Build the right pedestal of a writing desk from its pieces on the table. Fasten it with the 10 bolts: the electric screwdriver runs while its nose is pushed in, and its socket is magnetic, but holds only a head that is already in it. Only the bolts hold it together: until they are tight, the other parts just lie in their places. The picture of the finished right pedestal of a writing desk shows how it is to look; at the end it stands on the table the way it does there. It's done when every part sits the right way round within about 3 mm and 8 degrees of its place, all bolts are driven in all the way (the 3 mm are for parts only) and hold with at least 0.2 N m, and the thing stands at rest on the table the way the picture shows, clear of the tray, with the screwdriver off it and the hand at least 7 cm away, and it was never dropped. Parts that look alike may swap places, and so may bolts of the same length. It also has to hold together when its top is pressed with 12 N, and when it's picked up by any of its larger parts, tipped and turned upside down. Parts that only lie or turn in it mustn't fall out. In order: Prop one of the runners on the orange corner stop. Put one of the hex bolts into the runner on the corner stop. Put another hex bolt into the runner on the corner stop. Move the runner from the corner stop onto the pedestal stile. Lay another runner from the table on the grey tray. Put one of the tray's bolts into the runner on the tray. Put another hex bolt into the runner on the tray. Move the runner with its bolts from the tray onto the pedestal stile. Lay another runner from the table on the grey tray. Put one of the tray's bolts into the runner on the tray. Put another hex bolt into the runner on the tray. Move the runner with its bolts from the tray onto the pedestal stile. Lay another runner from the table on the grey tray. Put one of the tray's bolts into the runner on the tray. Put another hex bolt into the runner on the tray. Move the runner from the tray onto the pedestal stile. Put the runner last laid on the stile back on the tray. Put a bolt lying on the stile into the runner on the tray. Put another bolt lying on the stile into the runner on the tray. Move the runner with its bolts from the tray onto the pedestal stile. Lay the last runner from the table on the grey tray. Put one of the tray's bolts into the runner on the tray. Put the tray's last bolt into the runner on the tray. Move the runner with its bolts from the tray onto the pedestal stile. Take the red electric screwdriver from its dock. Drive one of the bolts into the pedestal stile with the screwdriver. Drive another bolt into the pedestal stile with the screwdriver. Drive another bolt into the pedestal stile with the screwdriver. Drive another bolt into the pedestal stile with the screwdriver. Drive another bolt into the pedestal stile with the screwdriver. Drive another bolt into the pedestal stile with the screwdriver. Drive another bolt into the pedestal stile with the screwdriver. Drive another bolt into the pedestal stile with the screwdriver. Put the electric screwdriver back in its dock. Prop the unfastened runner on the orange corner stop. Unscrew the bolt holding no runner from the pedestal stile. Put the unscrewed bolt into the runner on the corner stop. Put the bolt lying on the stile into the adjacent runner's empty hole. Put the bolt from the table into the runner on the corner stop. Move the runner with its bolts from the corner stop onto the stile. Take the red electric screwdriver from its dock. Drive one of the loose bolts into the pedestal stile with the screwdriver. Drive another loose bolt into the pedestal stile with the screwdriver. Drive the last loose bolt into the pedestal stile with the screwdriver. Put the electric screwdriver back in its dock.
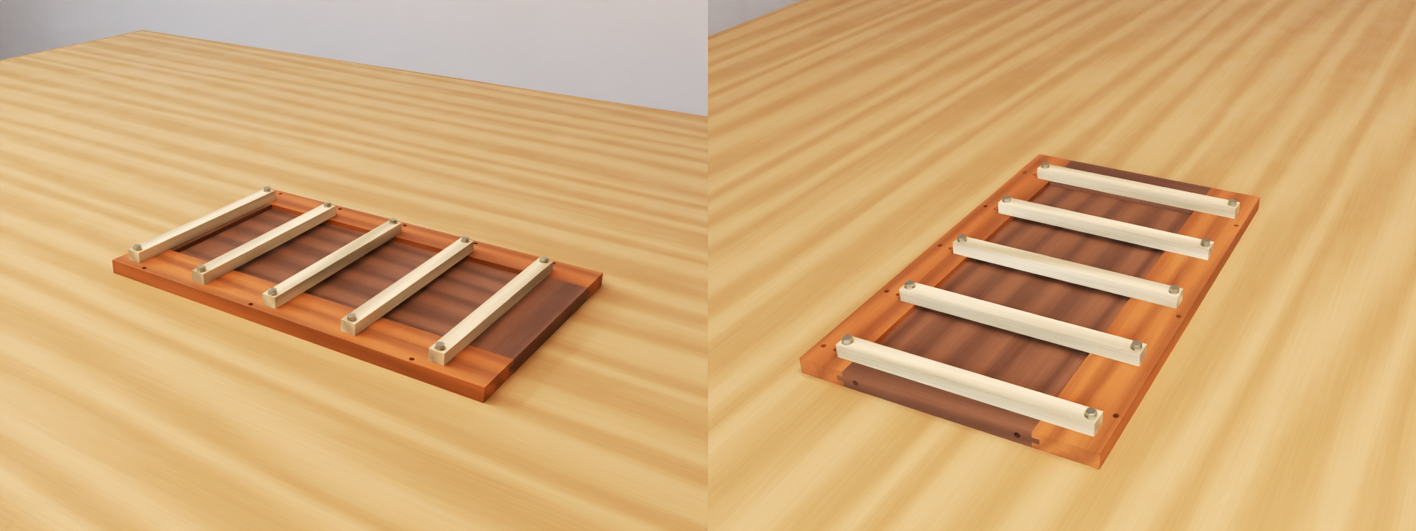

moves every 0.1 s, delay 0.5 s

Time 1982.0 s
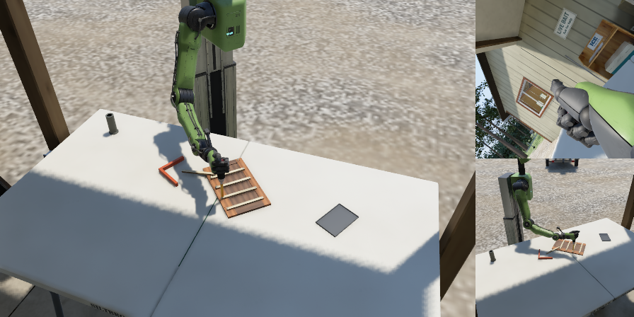C540 R500741530592486463462491408000t554600578i523535562m505531558r488529555e441734636

hold
hold
hold
hold
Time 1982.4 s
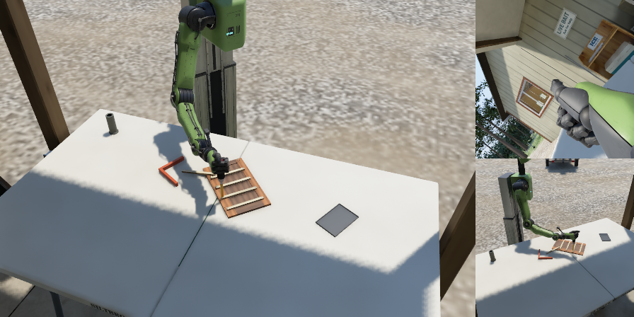C540 R500741530592486463461491408000t554600578i523535562m505531558r489529555e441734636

hold
hold
hold
hold
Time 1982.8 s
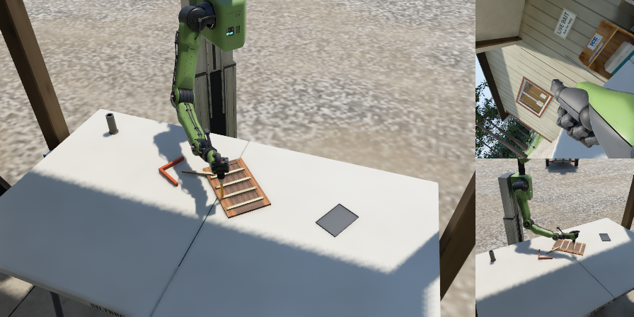C540 R500741530592486463462491408000t554600578i523535562m505531558r489529555e441734636

hold
hold
hold
R500499500
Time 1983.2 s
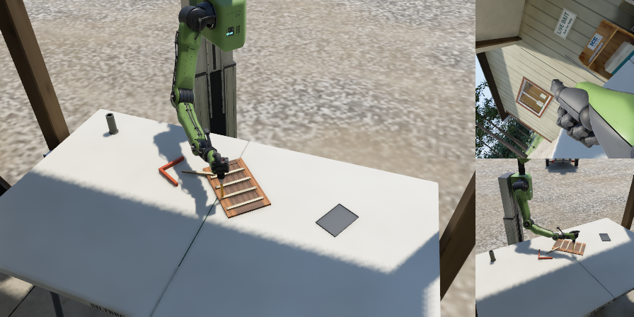C540 R500741530592486463462491408000t554600578i523535562m505531558r489529555e441734636

R500497500
R500495500
R500495501
hold
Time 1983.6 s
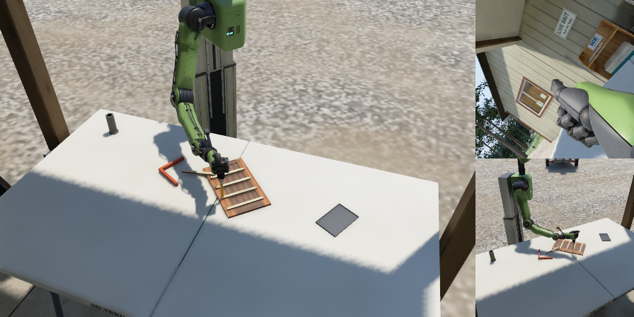C540 R500741530592486463461491408000t554600578i523535562m505531558r489529555e441734636

hold
hold
hold
hold
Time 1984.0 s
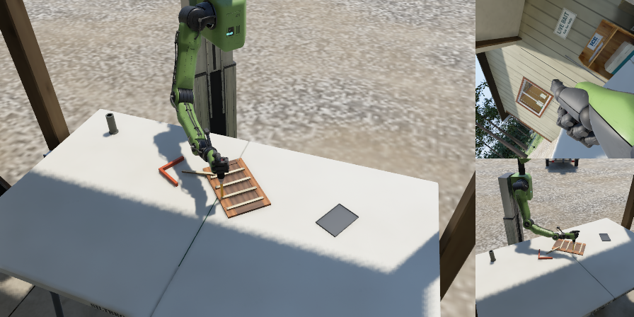C540 R500740530592486463462491408000t554600578i523535562m505531558r488529555e440734636

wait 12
R500501502500500501500
hold
R499501502
hold
R499501501
R500501501
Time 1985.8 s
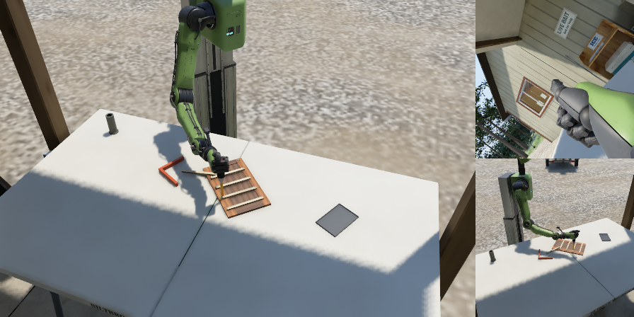C540 R500740530592486463462491408000t554600578i523535562m505531558r488529555e440734636

hold
hold
hold
hold
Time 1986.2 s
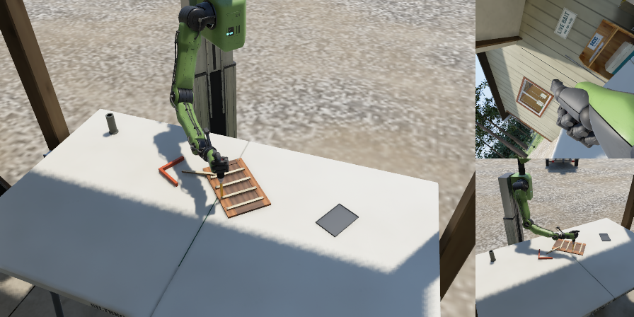C540 R500741531592486463462491408000t554600578i523535562m505531558r488529555e440734636

hold
hold
R500500501
hold
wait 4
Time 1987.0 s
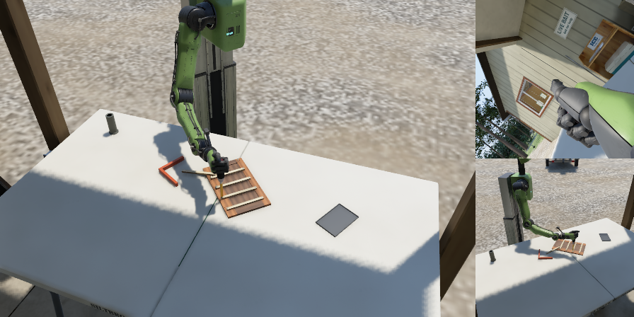C540 R500741531592486463462491408000t554600578i523535562m505531558r489529555e440734636

hold
hold
hold
hold
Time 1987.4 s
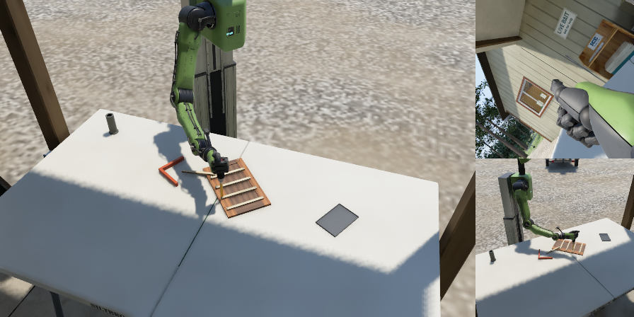C540 R500741531592486463462491408000t554600578i523535562m505531558r489529555e440734636

hold
hold
hold
R500501500
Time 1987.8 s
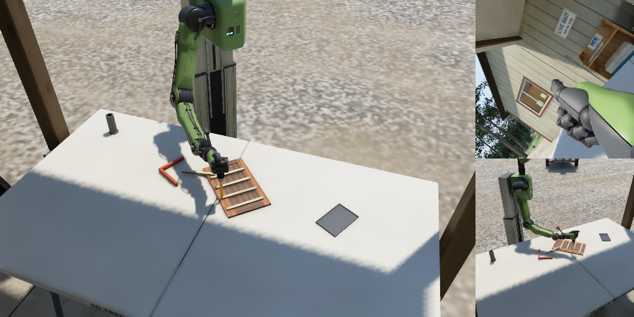C540 R500741531592486463462491408000t554600578i523535562m505531558r489529555e440734636

hold
R500499501
hold
hold
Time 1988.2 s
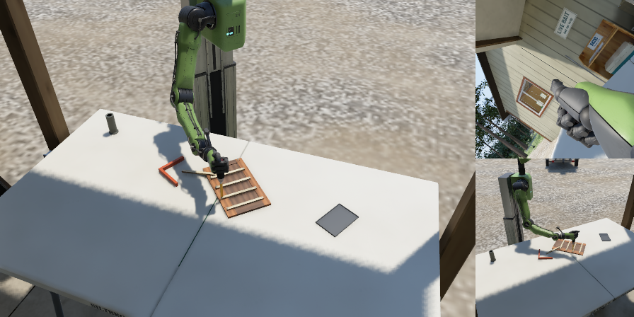C540 R500741531592486463462491408000t554600578i523535562m505531558r488529555e440734636

hold
hold
hold
hold
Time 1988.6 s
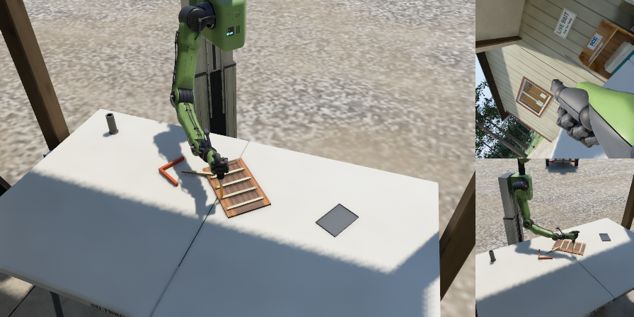C540 R500742531592486463462491408000t554600578i523535562m505531558r488529555e440734636

hold
hold
hold
hold
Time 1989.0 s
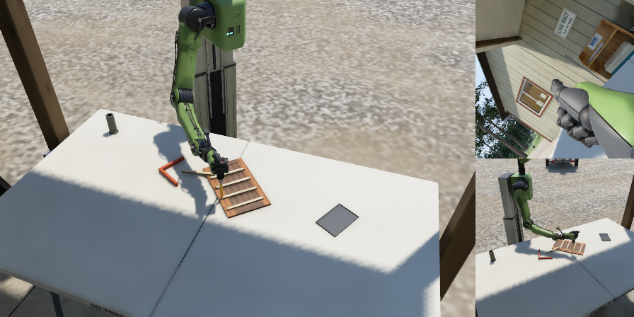C540 R500742531592486463462491408000t554600578i523535562m505531558r488529555e440734636

hold
hold
hold
hold
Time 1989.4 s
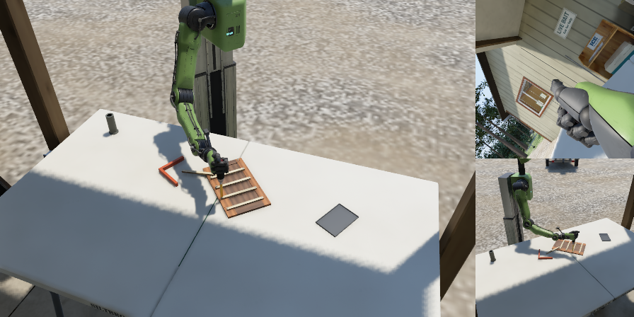C540 R500742531592486463462491408000t554600578i523535562m505531558r488529555e441734636

hold
R501500501500500501500
R502500501
R501501501500500501500
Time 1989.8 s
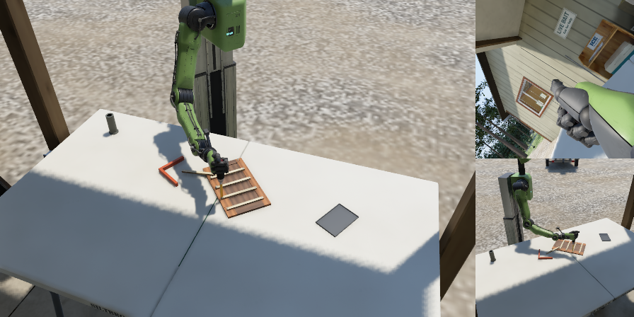C540 R500742531592486463462491408000t554600578i523535562m505531558r488529555e441734636

R501502501
R500504501500500501500
R500505501
R500505500
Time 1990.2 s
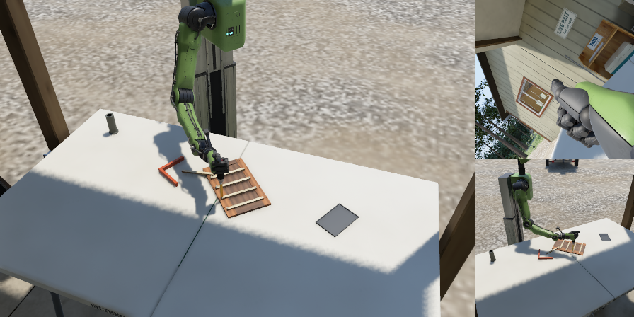C540 R500742531592487463462491408000t554600578i523535562m505531558r488529555e441734636

R499506499
R499506499
R499506499
R499507499
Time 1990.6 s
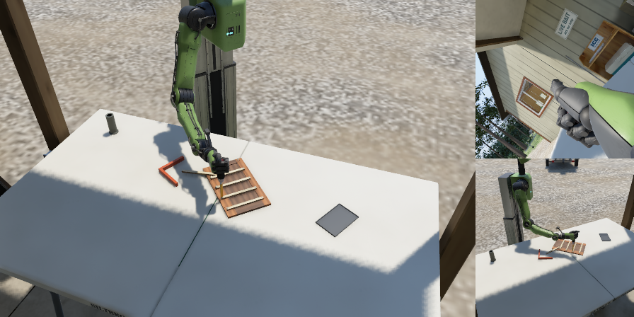C540 R500742531592487463462490408000t554600578i523535562m505531558r489529555e441734636

hold
hold
hold
hold
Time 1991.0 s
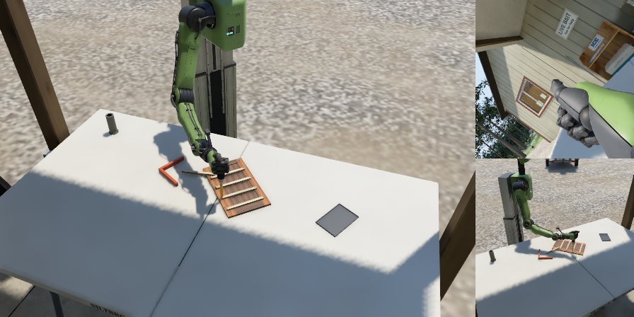C540 R500743531592488463462489408000t554600578i523535562m505531558r489529556e441735636

R499507498
hold
hold
hold
